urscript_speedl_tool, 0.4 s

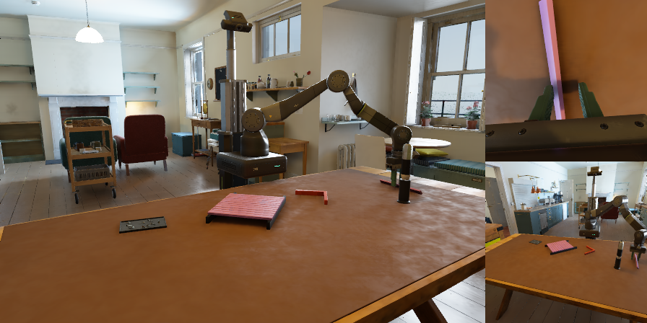R 701 388 1474, 0 100 0, -92 0 -39, 36. Base. Camera 415, 0 19 98, 100 1 0

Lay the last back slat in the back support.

speedl(in_tool([0.002, -0.021, 0.026, 0.00, 0.00, 0.00]), a=5)
rq_move(171)
set_base([0.000, 0.000, 0.000])
